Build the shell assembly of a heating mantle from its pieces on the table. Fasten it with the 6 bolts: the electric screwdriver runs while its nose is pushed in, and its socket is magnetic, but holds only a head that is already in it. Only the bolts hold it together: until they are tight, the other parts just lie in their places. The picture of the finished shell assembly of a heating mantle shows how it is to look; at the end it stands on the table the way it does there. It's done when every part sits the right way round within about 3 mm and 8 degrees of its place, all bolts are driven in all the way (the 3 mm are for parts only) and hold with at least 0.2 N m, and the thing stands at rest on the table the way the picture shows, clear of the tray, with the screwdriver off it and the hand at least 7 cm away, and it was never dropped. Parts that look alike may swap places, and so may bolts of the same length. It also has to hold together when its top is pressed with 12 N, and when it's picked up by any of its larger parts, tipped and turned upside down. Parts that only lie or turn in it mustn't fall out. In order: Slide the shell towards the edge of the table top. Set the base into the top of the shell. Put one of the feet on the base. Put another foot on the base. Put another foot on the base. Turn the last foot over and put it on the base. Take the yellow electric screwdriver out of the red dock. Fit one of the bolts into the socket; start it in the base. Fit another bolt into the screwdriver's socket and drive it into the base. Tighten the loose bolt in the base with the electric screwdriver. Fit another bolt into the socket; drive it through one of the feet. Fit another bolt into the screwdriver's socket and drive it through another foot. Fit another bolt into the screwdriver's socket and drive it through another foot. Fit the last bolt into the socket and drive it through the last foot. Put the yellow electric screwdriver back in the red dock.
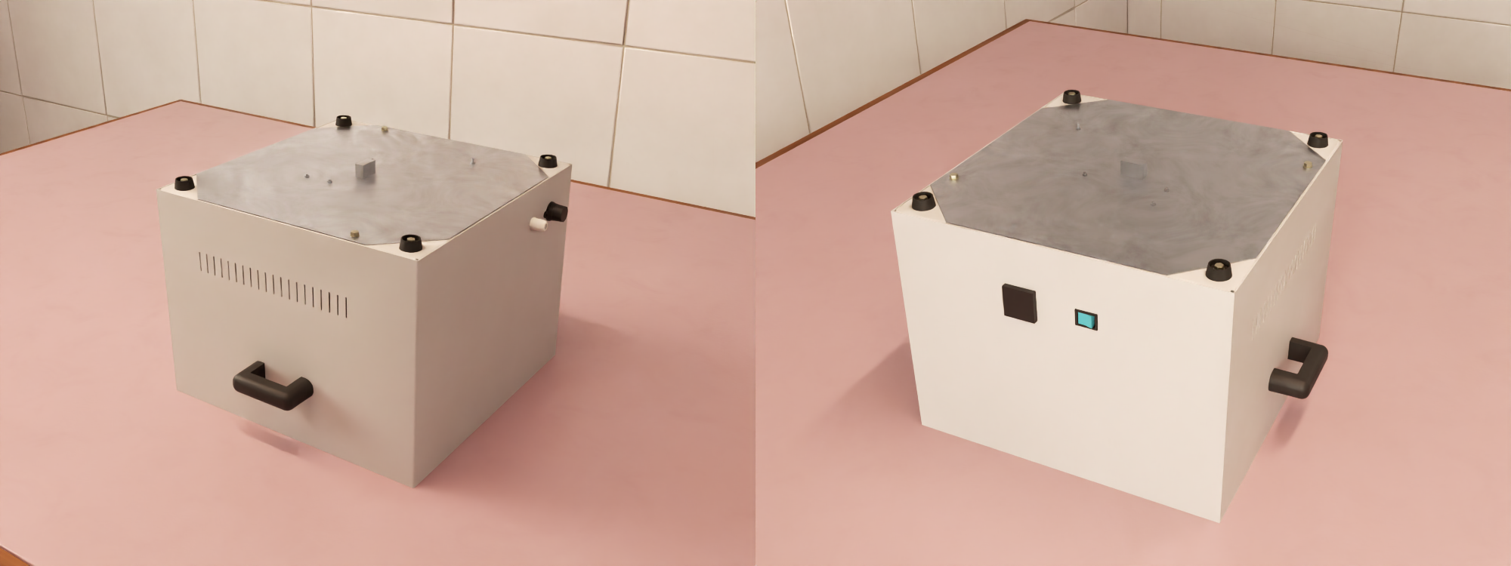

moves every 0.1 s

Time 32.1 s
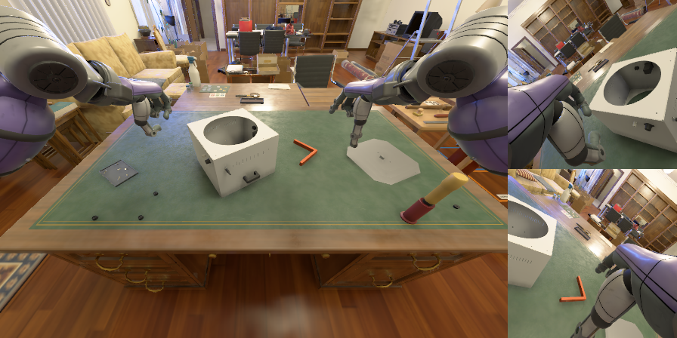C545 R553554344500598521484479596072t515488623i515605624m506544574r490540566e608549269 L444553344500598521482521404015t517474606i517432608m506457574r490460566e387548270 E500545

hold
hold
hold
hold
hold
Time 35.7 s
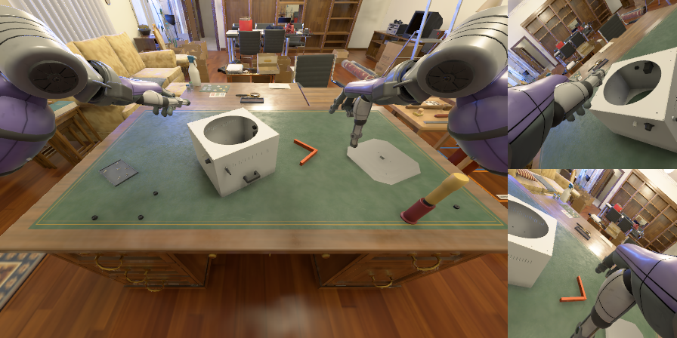C545 R554554344500598521484480597072t515488623i515605624m506544574r490540566e609548269 L444554344500598521482521404000t568406579i523420605m505420611r487424605e388548269 E500545

Lt497498500
hold
hold
hold
L502492501
L505481502499499499500
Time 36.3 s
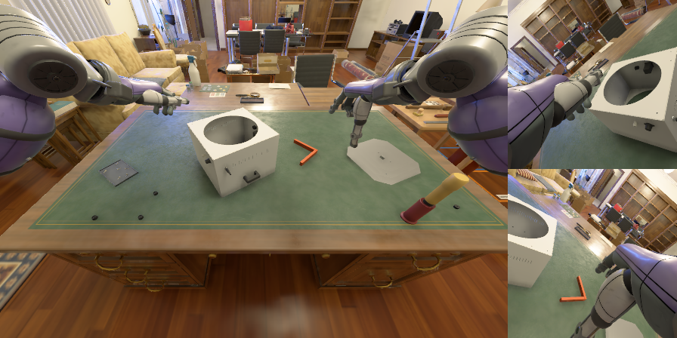C545 R554554344500598521484480597072t515488623i515605624m506544574r490540566e609548269 L444553344500598521482520404000t565404579i523420605m505416611r487422606e388547270 E500545

L515487508497498497500
L528504515495496495500
L536519520494495494500
L538523521494495494500
L536527520494496495500
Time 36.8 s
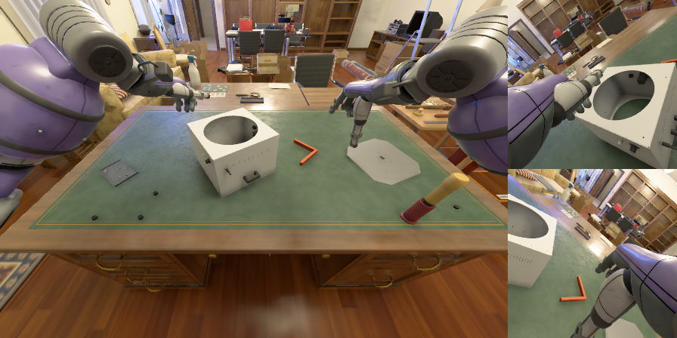C545 R554554344500598521484480597072t515488623i515605624m506544574r490540566e609548269 L459555351507599512490513401000t565404579i523420605m505416611r487422606e401550283 E500545

L533529519494496495500
L531531517495496495500
L531532516496496496500
L532532516496497496500
L531533516496497496500e526510509
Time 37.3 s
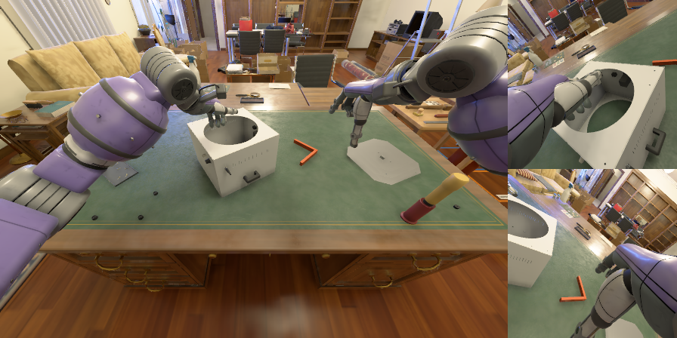C545 R554554344500598521484480597072t515488623i515605624m506544574r490540566e609548269 L476571360515599503497503400000t565404579i523420605m505416611r487422606e416557291 E500545

L524538511497498497500
L511543503
L503540492500499499500
L500526483
L500515478
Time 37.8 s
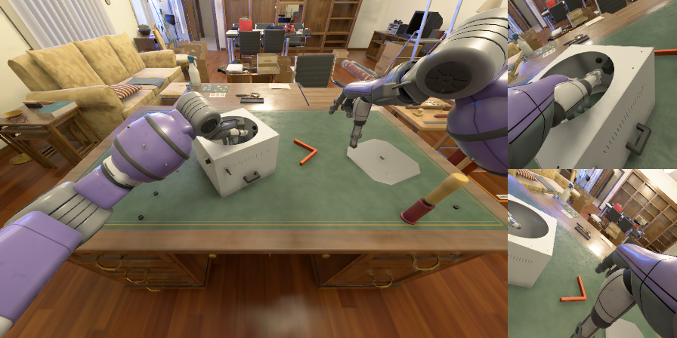C545 R554554344500598521484480597072t515488623i515605624m506544574r490540566e609549269 L483590359518598500500500400000t565404579i523420605m505416611r487422606e419566288 E500545

L500506480
L500501484
L500500488
L500500493
hold
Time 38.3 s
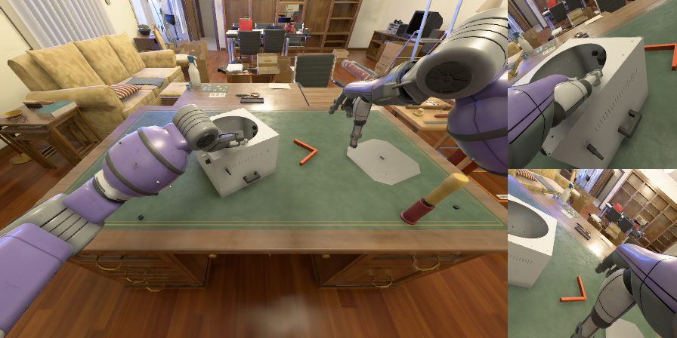C545 R554554344500598521484480597072t515488623i515605624m506544574r490540566e609549268 L482592352518598500500500400000t565404579i523417605m505416611r487421606e416568284 E500545

hold
Li500503499
Li500504499
hold
Li500504500r500502500
Li500505500
hold
L501496496
L502493495501501500500i501505499
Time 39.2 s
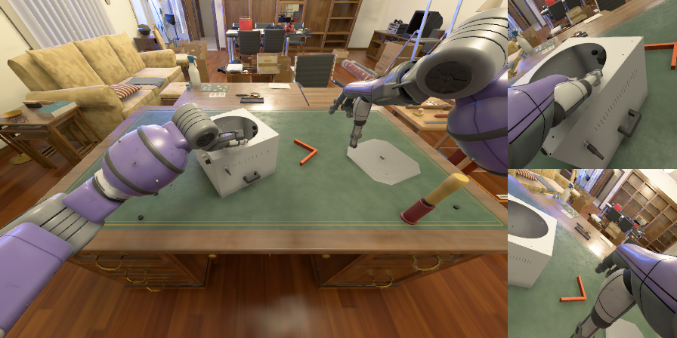C545 R554554344500598521484480597072t515488623i515605624m506544574r490540566e609549268 L482592351517598499500499400000t565404579i523418605m505416611r487422606e416568284 E500545

L502489493
L502487492502501500500e496495502
L503489490503501500500
L503492487i500505499r499501500
L502492487
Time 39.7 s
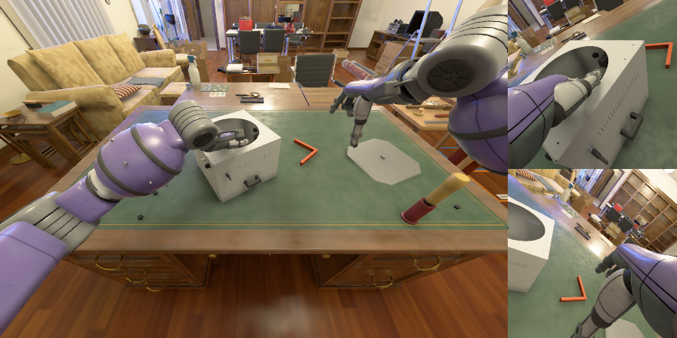C545 R554554344500598521484480597072t515488623i515605624m506544574r490540566e609548268 L483589347517599498499499400000t565404579i523421605m505416611r486423606e415567284 E500545

L501493487
L500493487i500502498r500499500
L500493487i501501498r501499500
L501493488
L501493487i501500498
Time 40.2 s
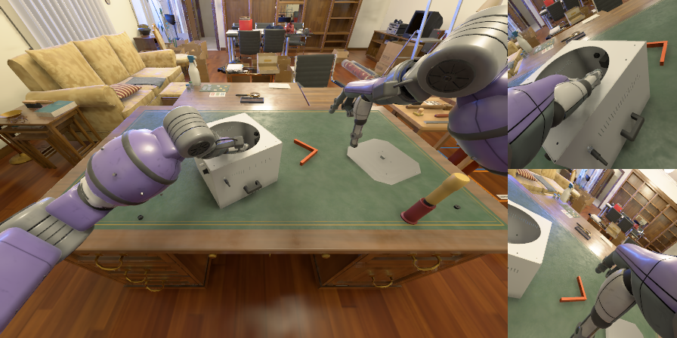C545 R554554344500598521484480597072t515488623i515605624m506544574r490540566e609548268 L483589340517599499499499400000t565404579i523421605m505416611r487422606e412568282 E500545

L500494487
L500495487
L500495487i500501498
L501495486i500501498
L501495487
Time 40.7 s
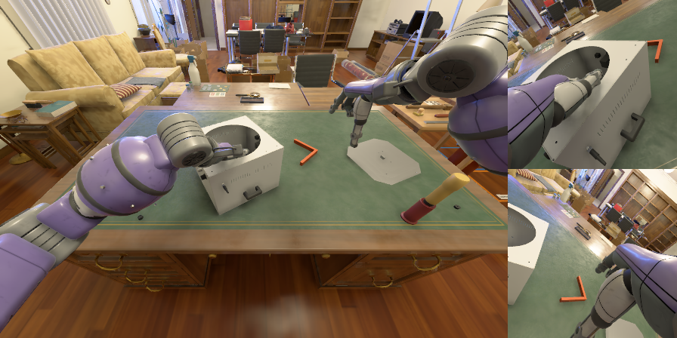C545 R554554344500598521484480597072t515488623i515605624m506544574r490540566e609548268 L483588334517599499499499400000t565404579i523420605m505416611r487422606e411569280 E500545

L501496487
L500496486i500501498
L500496486e494498497
L500497487i500501498r499500500
L500498490
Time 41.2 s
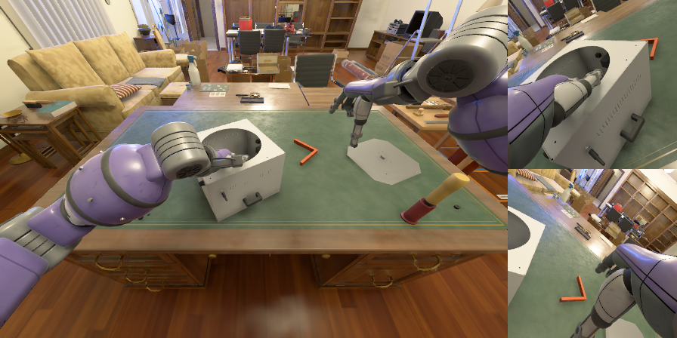C545 R554554344500598521484480597072t515488623i515605624m506544574r490540566e609548268 L483589328517599499499499400000t565404579i523420605m505416611r487421606e409569279 E500545

L500502494i501500498
L500504497r500501499
L499504499i501500499
L499504499
hold
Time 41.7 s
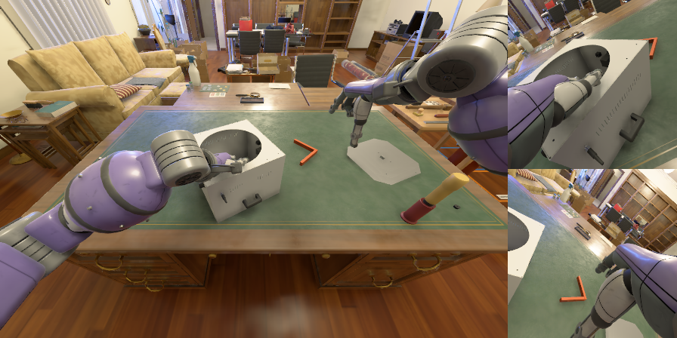C545 R554554344500598521484480597072t515488623i515605624m506544574r490540566e609548269 L483591327517598500499501400000t565404579i524420603m505416611r486422605e408571277 E500545

L500502499i500500501
Lr500500501
hold
Li500501501r501501501
Lr501501500
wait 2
L500500502i499501500
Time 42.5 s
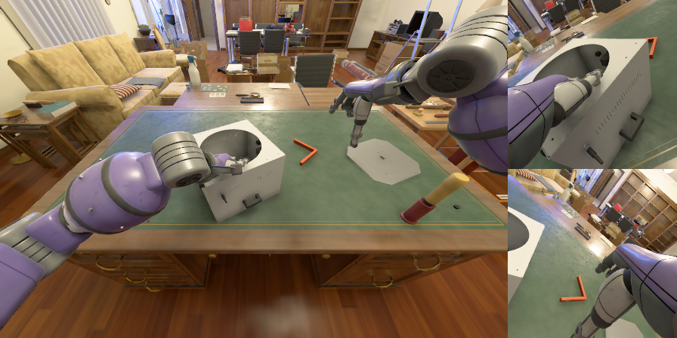C545 R554554344500598521484480597072t515488623i515605624m506544574r490540566e609548269 L483591327517598501499501400000t565404579i524420605m505416611r487422606e408571277 E500545

L500500511
L499499521i499500500
L499490527500499500500i500499500r499499500
L499480527
L500467519
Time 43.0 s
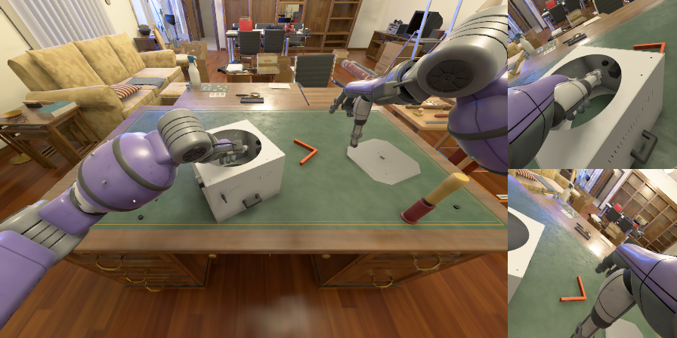C545 R554554344500598521484480597072t515488623i515605624m506544574r490540566e609548269 L483586338517599500499500400000t565404579i523420605m505416611r486422606e411568281 E500545

L498459509
L489459504502502502500e495477510
L478466503504503503500
L468472504506504504500
L462477503506505506500
